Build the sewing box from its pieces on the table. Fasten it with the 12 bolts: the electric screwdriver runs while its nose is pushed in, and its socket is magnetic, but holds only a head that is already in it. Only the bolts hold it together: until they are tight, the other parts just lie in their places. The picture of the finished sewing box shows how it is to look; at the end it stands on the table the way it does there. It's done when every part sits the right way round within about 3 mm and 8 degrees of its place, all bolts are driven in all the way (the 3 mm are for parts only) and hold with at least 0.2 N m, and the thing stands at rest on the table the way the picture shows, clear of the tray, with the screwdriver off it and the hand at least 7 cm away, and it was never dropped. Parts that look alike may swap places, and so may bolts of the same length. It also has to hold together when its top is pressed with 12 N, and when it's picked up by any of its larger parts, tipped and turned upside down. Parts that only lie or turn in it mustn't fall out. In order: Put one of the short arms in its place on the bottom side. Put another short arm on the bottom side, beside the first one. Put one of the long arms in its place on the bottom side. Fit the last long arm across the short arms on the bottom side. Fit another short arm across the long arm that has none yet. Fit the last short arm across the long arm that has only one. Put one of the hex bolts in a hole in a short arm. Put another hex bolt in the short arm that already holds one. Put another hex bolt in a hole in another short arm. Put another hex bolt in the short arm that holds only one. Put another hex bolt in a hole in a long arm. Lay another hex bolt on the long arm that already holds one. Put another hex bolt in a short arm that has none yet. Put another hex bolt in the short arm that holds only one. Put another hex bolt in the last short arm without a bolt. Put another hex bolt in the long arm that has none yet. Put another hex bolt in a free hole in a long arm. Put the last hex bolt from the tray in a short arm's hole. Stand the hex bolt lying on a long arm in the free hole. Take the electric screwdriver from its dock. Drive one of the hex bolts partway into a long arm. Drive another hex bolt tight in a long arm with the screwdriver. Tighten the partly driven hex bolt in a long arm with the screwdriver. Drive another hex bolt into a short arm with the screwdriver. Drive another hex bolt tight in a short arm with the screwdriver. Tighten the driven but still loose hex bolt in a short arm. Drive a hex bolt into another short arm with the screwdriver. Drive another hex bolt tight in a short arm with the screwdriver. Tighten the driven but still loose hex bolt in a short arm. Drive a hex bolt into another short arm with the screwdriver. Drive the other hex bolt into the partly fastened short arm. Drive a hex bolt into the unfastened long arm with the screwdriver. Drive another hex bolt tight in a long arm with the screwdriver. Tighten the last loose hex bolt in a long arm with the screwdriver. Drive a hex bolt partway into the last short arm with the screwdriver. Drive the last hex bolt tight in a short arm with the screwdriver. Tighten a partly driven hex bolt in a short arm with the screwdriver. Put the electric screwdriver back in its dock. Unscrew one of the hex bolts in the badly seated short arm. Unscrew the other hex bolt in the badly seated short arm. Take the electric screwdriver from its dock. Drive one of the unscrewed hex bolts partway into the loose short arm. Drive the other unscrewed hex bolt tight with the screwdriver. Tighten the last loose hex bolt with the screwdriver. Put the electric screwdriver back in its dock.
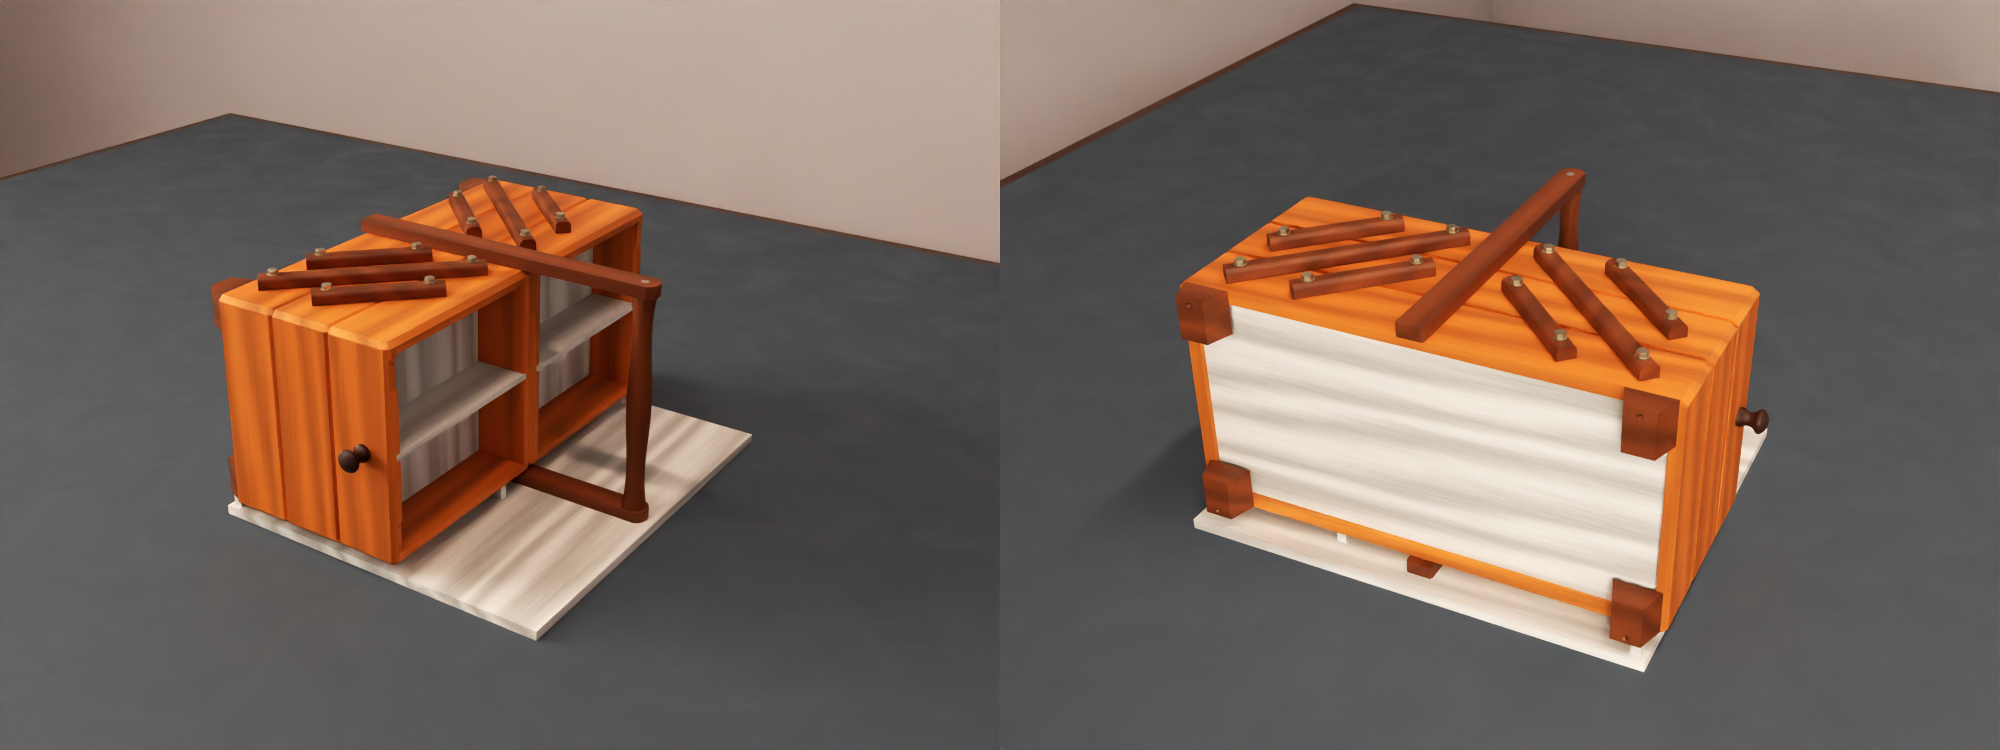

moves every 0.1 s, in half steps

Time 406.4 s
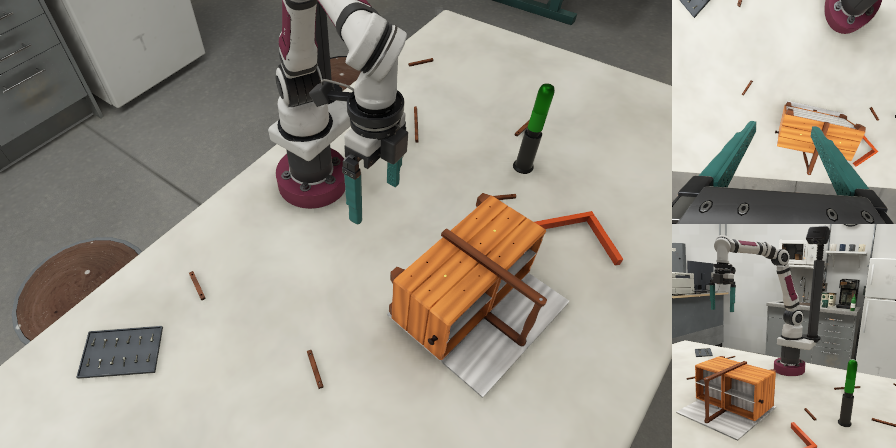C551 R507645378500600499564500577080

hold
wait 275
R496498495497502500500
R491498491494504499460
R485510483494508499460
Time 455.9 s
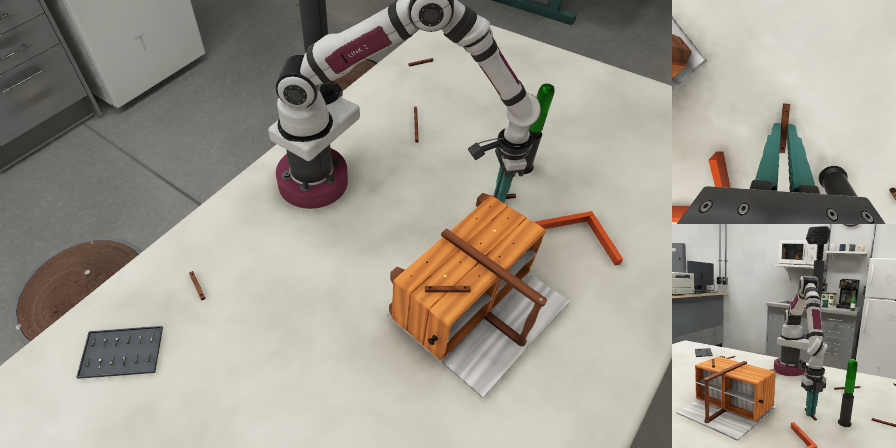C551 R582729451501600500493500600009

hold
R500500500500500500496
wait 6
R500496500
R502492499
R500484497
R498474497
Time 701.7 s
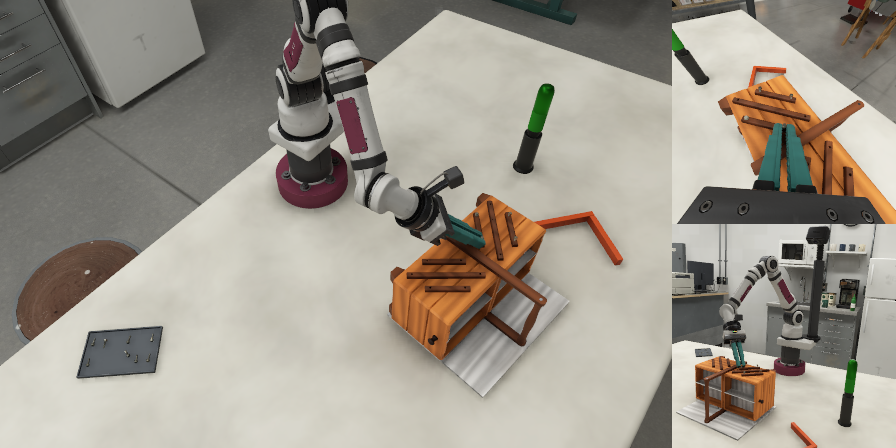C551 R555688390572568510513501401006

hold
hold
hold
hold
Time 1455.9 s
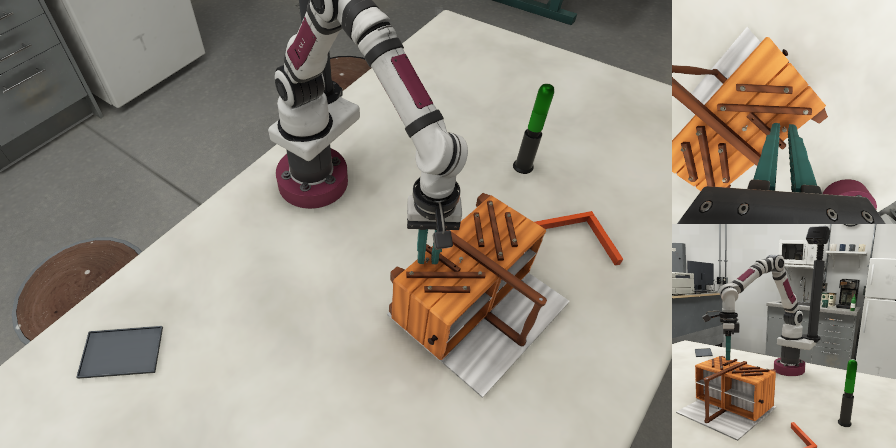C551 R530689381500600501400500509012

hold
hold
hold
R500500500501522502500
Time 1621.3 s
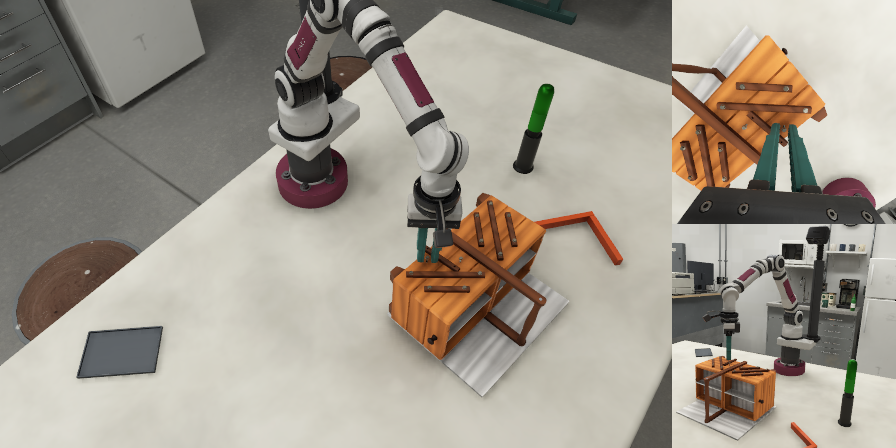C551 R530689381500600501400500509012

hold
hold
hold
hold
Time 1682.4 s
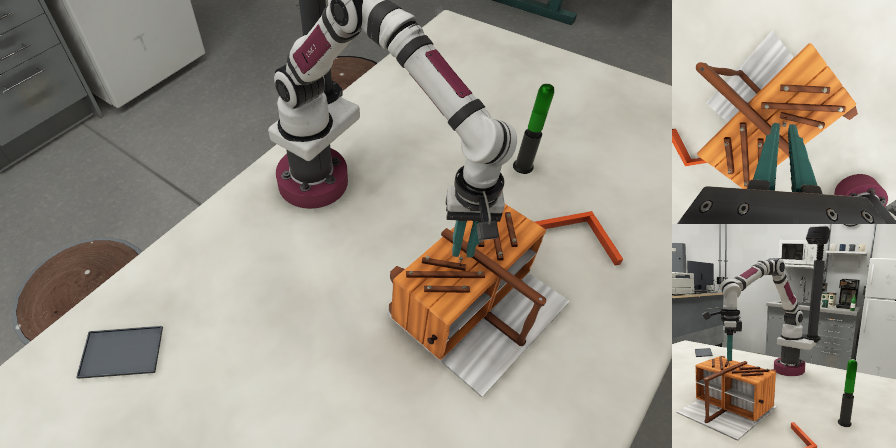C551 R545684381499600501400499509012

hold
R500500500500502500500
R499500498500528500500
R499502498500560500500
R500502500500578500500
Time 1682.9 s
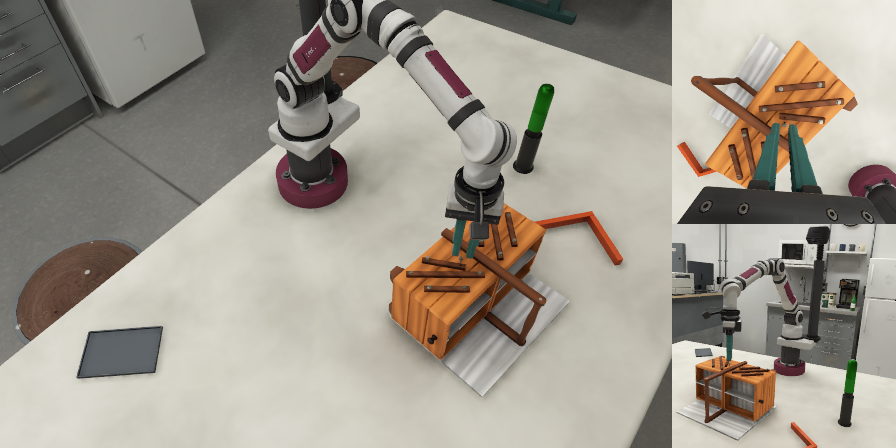C551 R544684380500600501405500530012

R500500500500582500500
R500500500500582500500
R498502501500582500500
R498502501500582500500
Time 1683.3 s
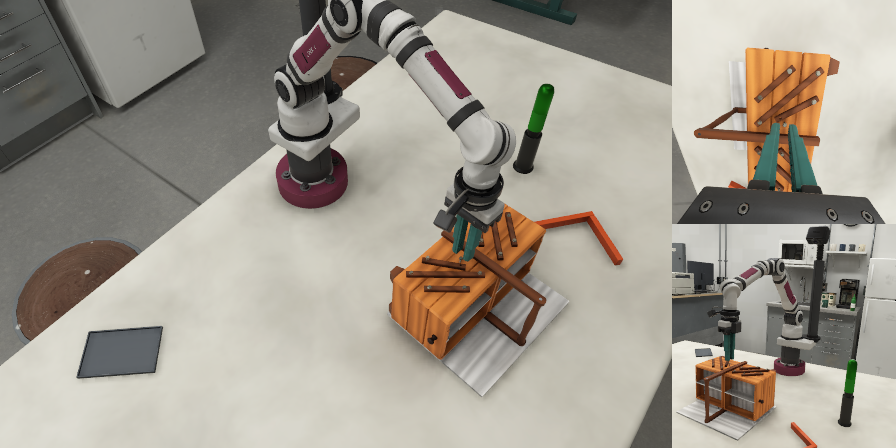C551 R544685381500600501434500575012

R500500500500582500500
R501500502500584500500
R501500502500582500500
R501500502500582500500
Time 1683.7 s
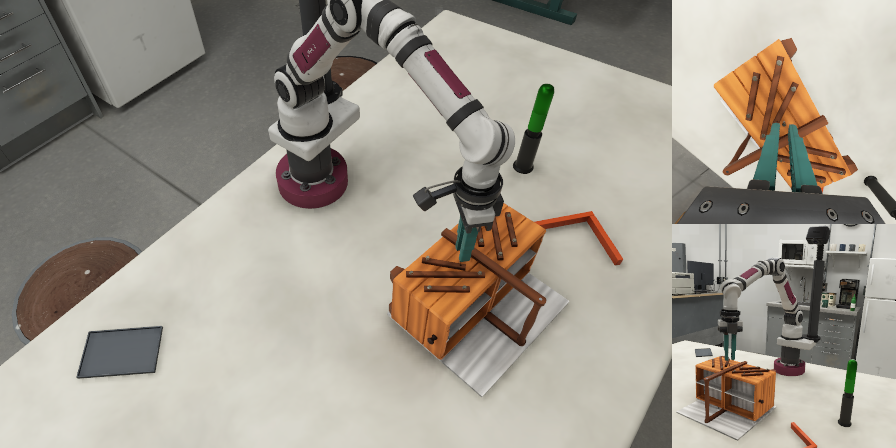C551 R544685381501600500497500600012

R500500500500582500500
R500500500500582500500
R500500500500582500500
R500500500500582500500
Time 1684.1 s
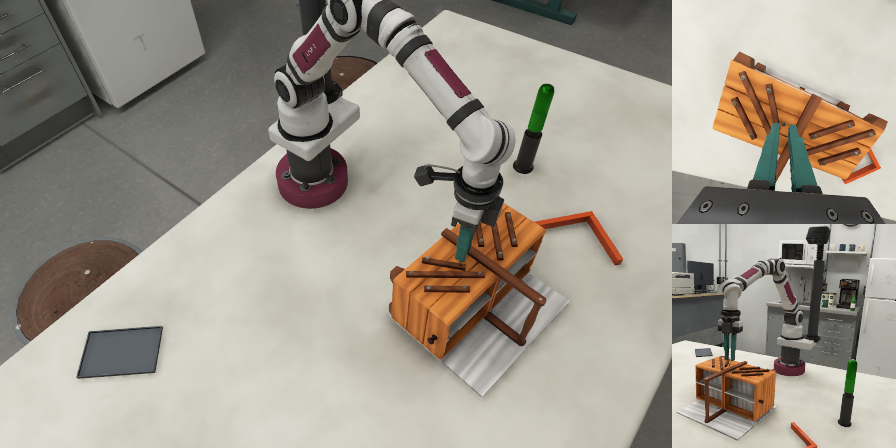C551 R545685382501600499555501584012

R499500498500582500500
R499500498502582499500
R500500500502584499500
R498500501500582500500
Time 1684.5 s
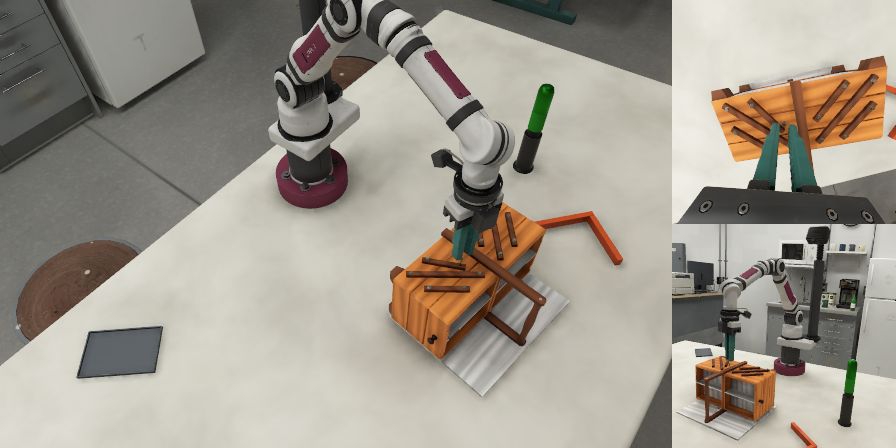C551 R545685382501600499593500536012

R497500500500582500500
R499500498500582500500
R500500500500582500500
R501500502500582500500
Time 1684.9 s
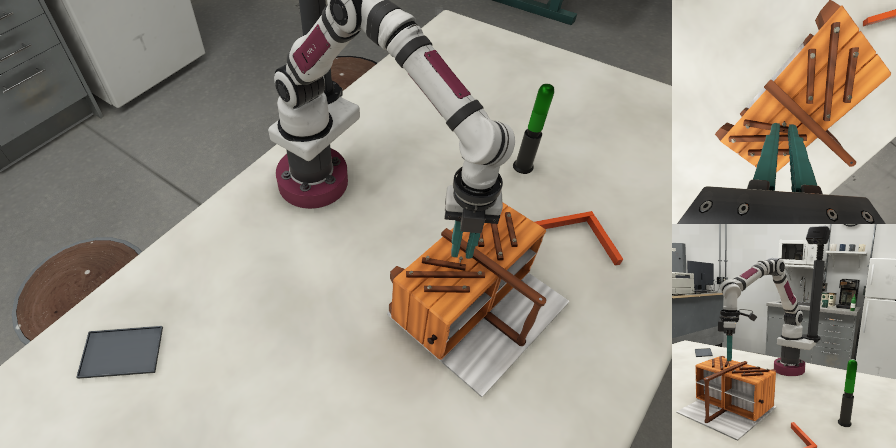C551 R545685381499600498597500476012

R501500502500582500500
R503500500500582500500
R503500500500582500500
R501500502500582500500
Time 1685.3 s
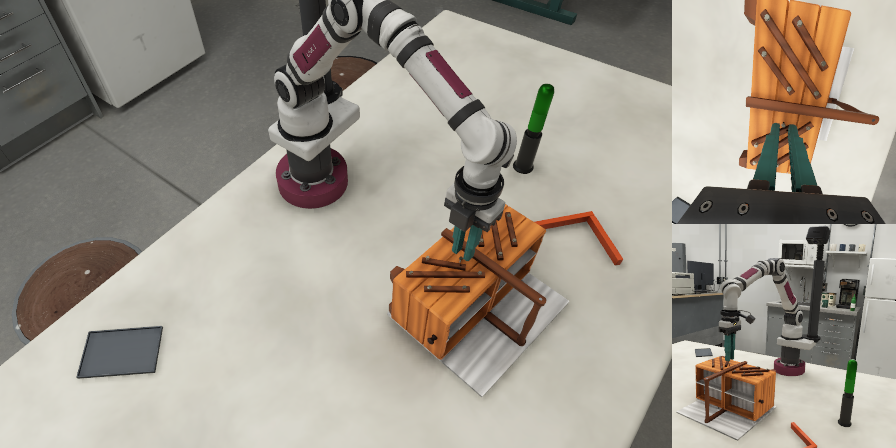C551 R545685381499600499571500430012

R500500500500584500500
R500500500499582498500
R499500498499582498500
R500500500500582500500
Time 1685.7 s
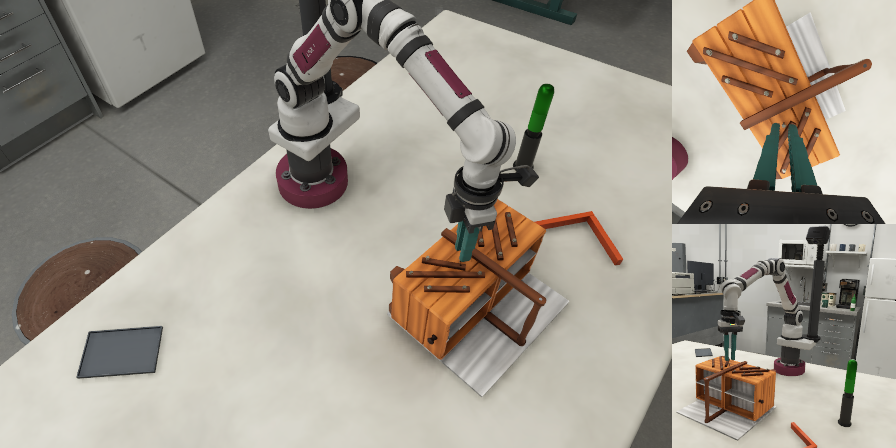C551 R545685381499600499510499400012

R500500500500582500500
R500500500500582500500
R500500500500582500500
R500500500500582500500
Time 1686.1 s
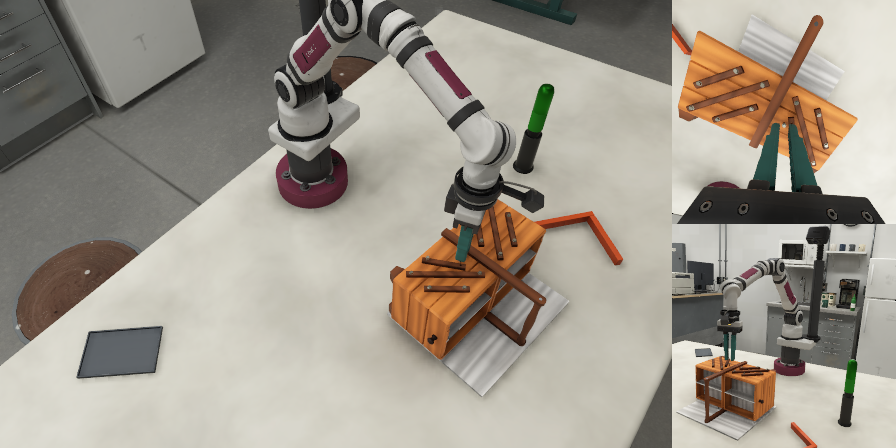C551 R545685381499600500458499409012

R500500500500580500500
R500500500500556500500
hold
hold
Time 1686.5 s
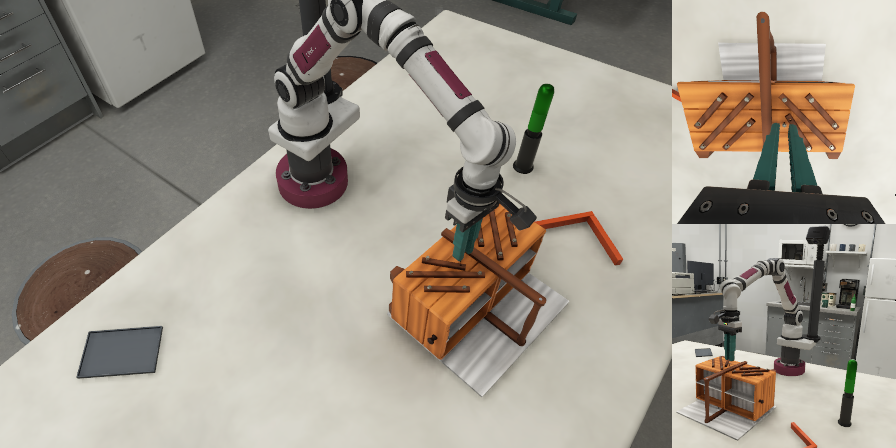C551 R545685381499600501421500439012

hold
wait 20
R500502500
R499506498
R499512498
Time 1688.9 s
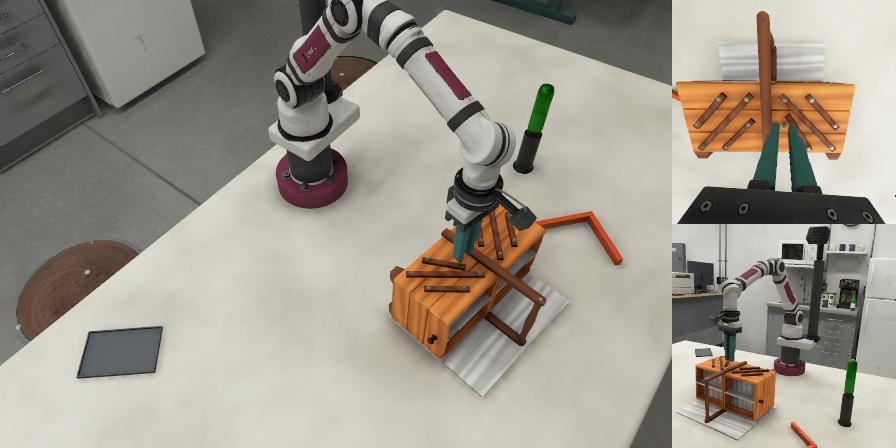C551 R545685380499600501421500439012

R498516501
R498514501
R498510501
R498506501
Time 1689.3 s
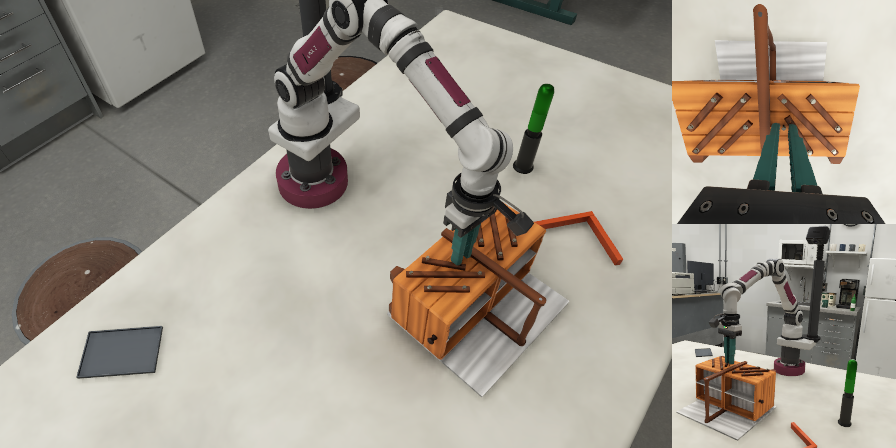C551 R545688381499600501421500439012

hold
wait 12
R502500499
hold
hold
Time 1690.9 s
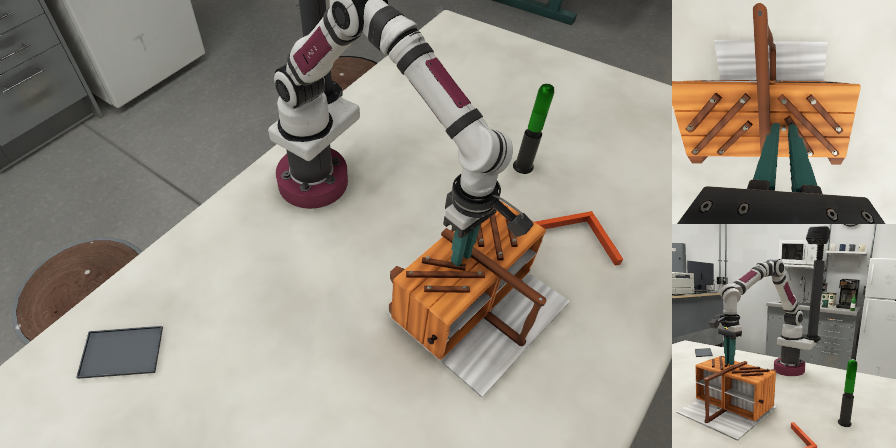C551 R545689381499600501421500439012

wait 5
R500500500500500500494
hold
hold
R500500500500500500497
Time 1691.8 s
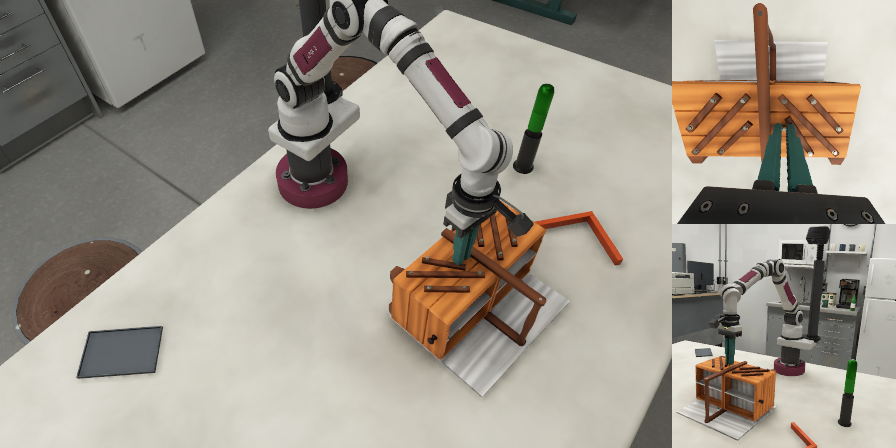C551 R545689381499600501421500439006

hold
hold
hold
hold
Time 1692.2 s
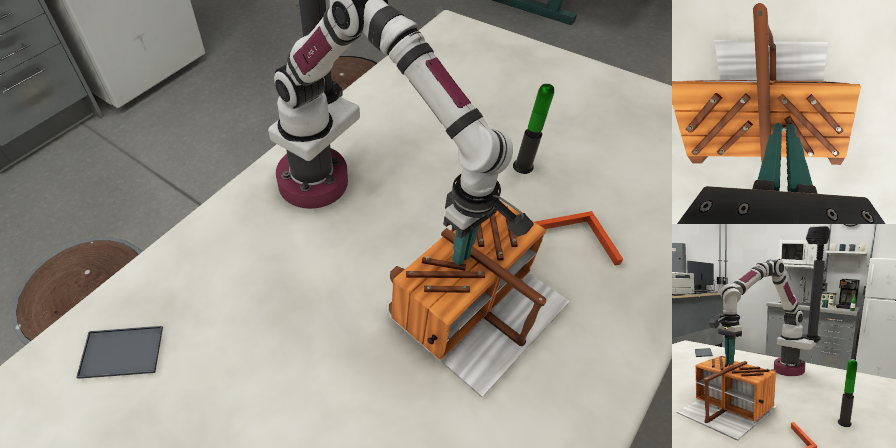C551 R545689381499600501421500439006

hold
hold
hold
hold
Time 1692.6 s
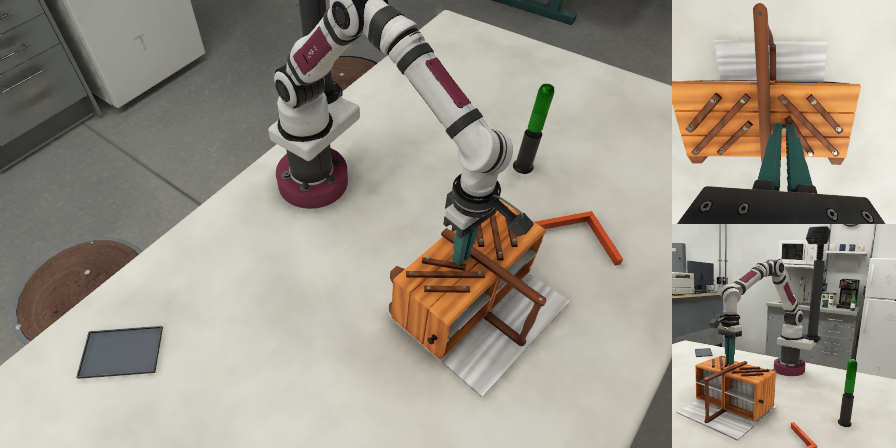C551 R545689381499600501421500439006

R500500500500490500500
R502500499500460500500
R502500499500432500500
R502500499500418500500
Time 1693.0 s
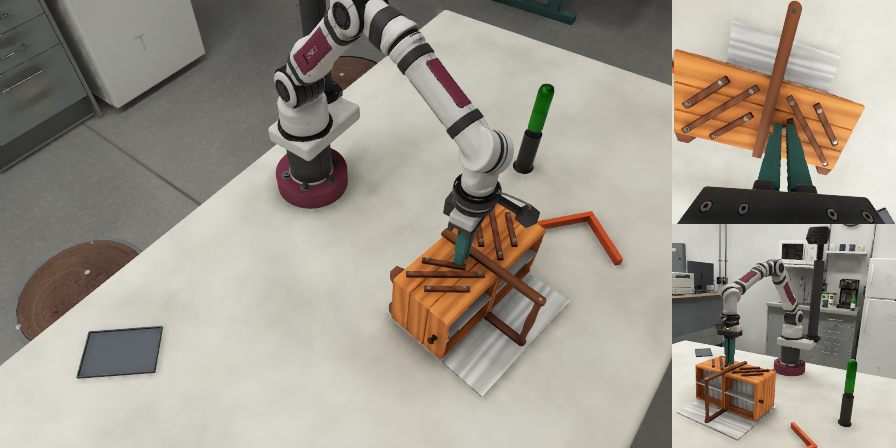C551 R545689381498600500447500415006

R502500499500414500500
R500500500499416498500
R500500500499416498500
R501500502500416500500
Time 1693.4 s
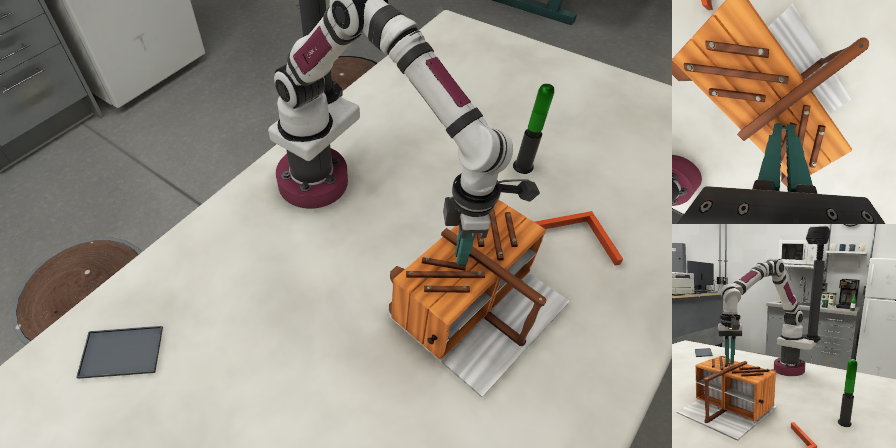C551 R545689381499600499507499400006

R501498502500416500500
R501498502500418500500
R501498502500418500500
R501498502500416500500
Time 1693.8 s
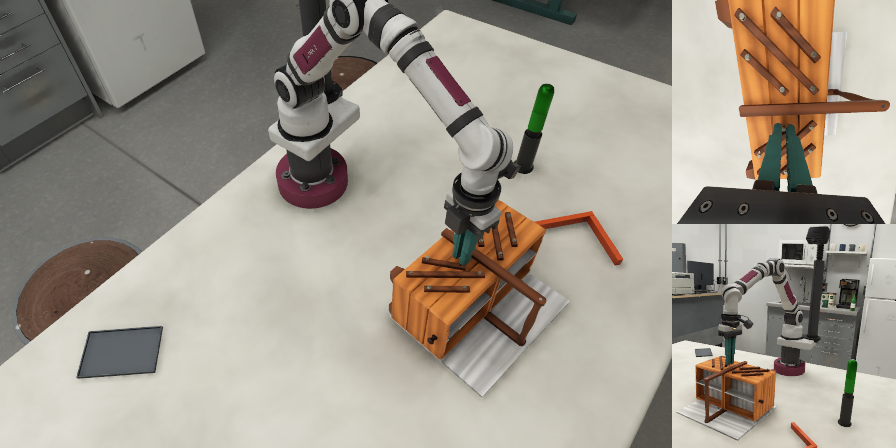C551 R545689381499600498563499423006

R501498502502416499500
R501498502503416500500
R501498502501418502500
R501498502500418500500
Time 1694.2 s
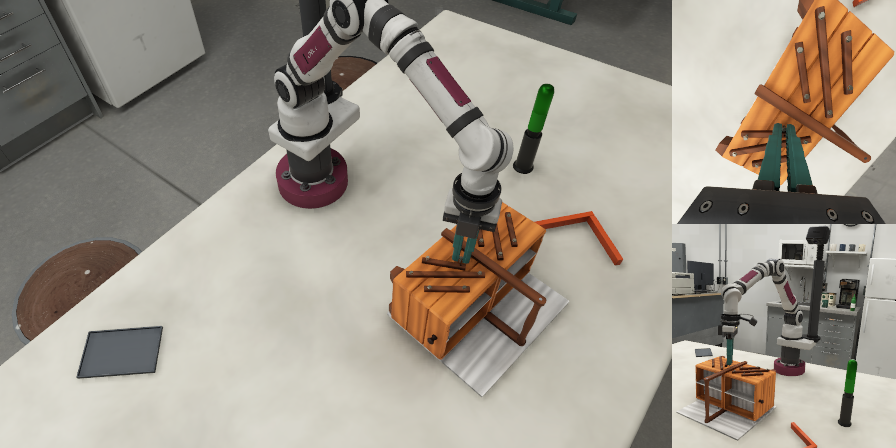C551 R545689382499600498597500474006

R501498502502416499500
R500498500502416499500
R500498500500418500500
R500498500500418500500
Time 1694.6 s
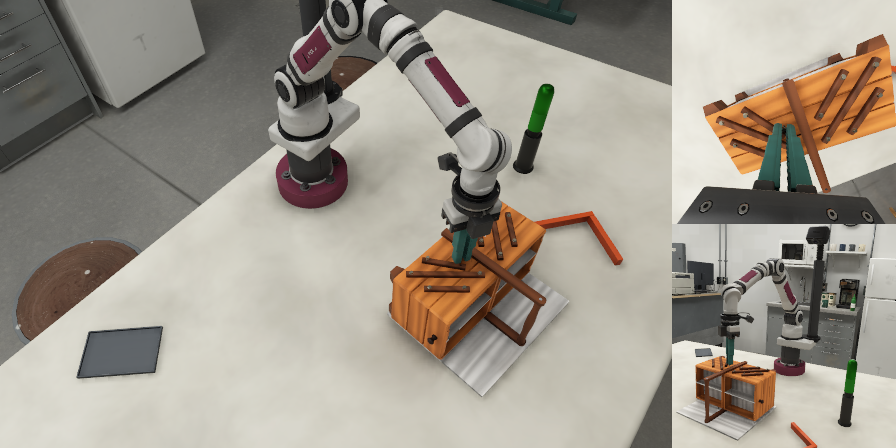C551 R545689382501600498594500535006

R502498499500416500500
R502498499500416500500
R502498499500416500500
R502498499500418500500
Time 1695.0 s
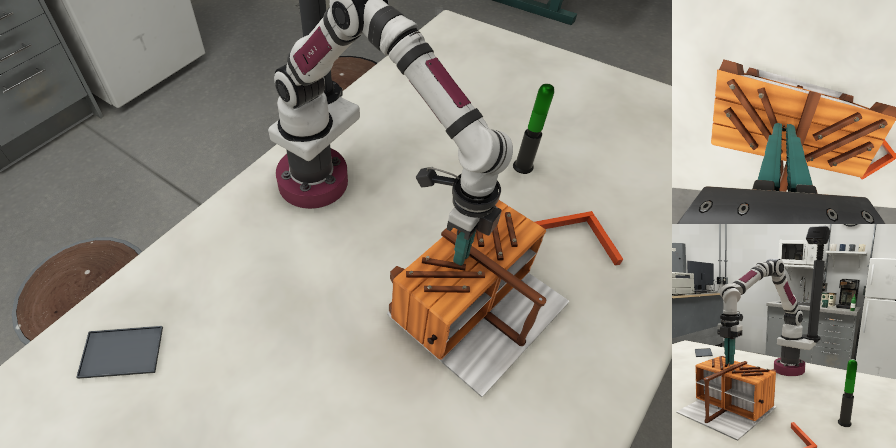C551 R544689382501600500555500583006

R502498499499416498500
R502498499499416498500
R502498499499416498500
R502500499499418498500
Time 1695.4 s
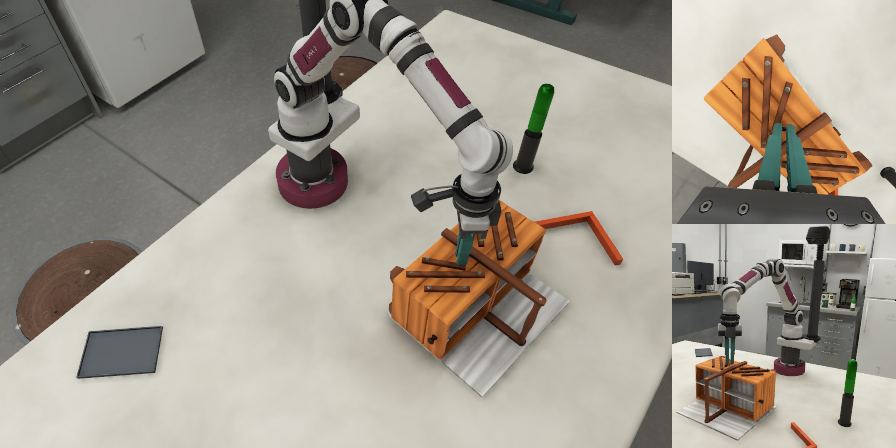C551 R544689382501600500504500600006

R502500499499416498500
R502500499499416498500
R502500499499416498500
R503500500499416498500
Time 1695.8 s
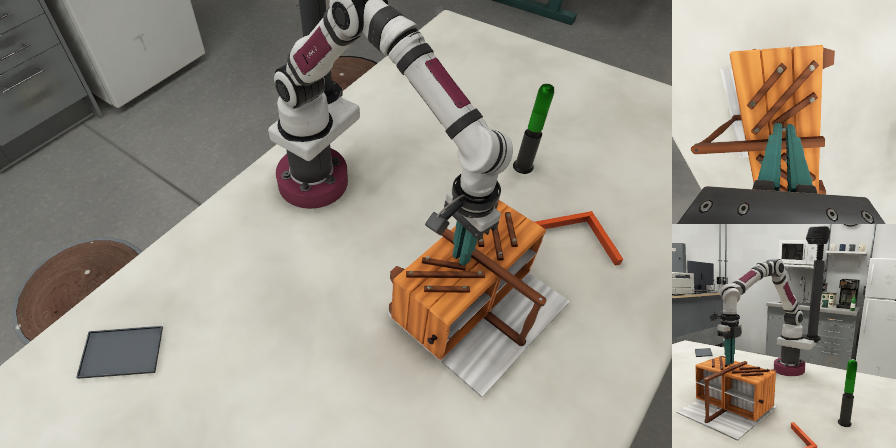C551 R544689381501600501439500579006

R501500502499418498500
R501500502500418500500
R501500502500416500500
R503500500500416500500
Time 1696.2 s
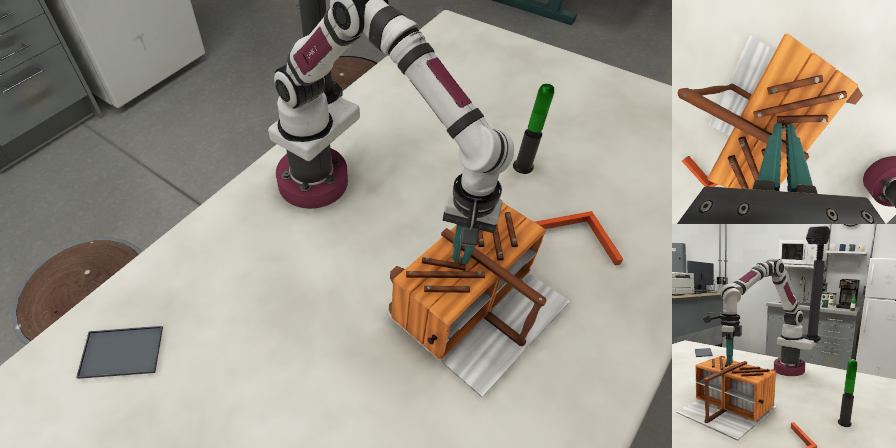C551 R544688381499600501404499529006

R503500500499428498500
R503500500500458497500
hold
hold
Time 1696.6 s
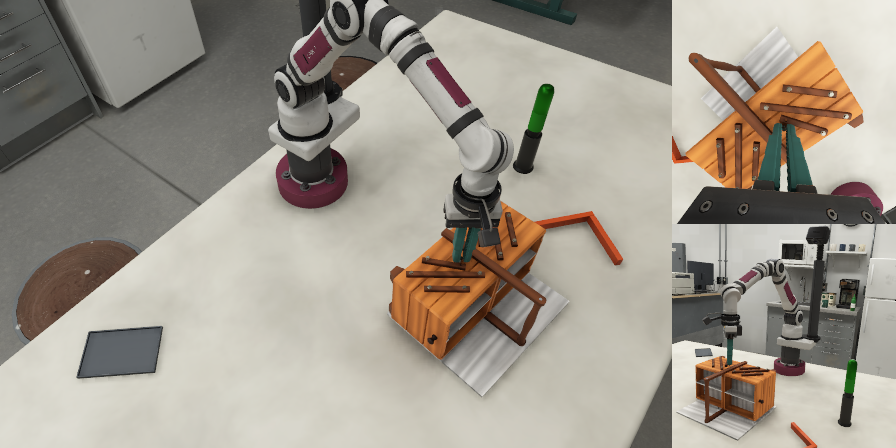C551 R544688381499600501400499502006

hold
R503500500500502500506
hold
hold
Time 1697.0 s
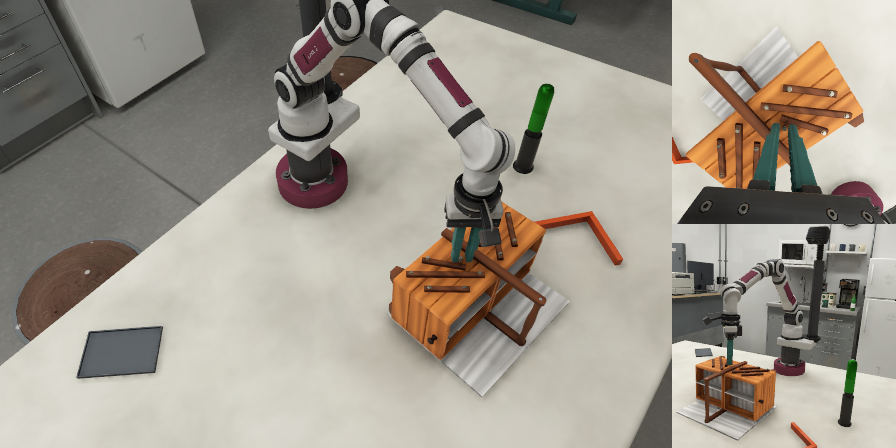C551 R545688381499600501400499503012

R500500500
hold
hold
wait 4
R500500500500510500500
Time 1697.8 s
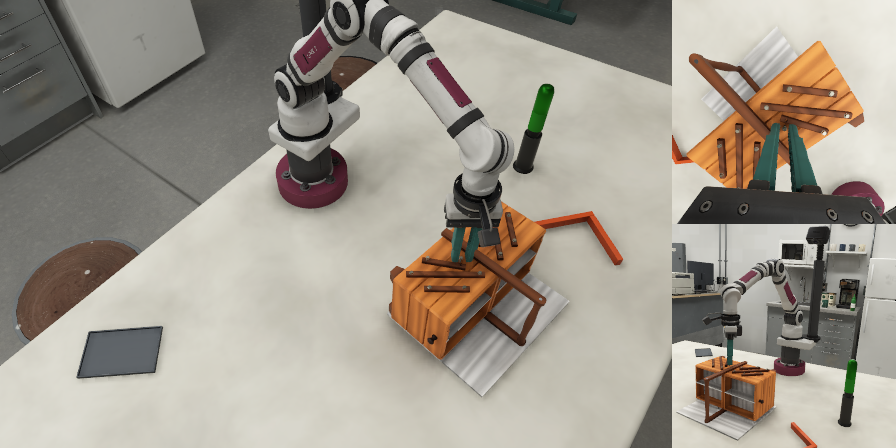C551 R545688381499600501400499504012

R500500500500540500500
R500500500500568500500
R500500500500582500500
R499500498500584500500
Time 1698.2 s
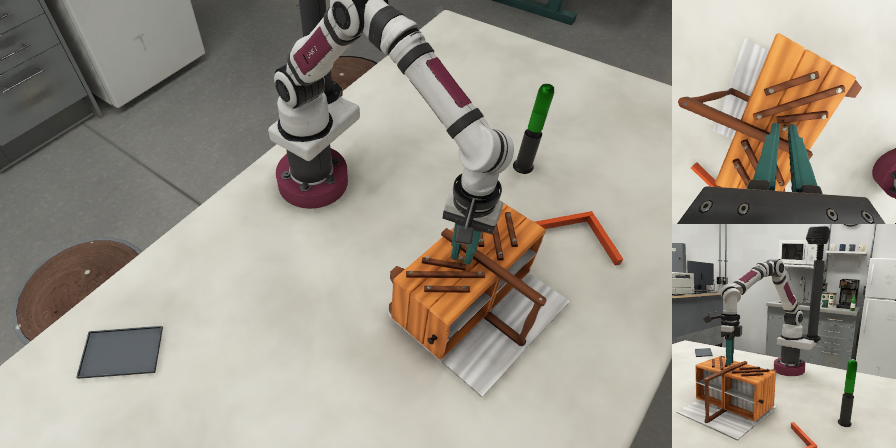C551 R544688381500600501414500551012

R499500498500582500500
R500500500500582500500
R501500502500584500500
R500500500500584500500
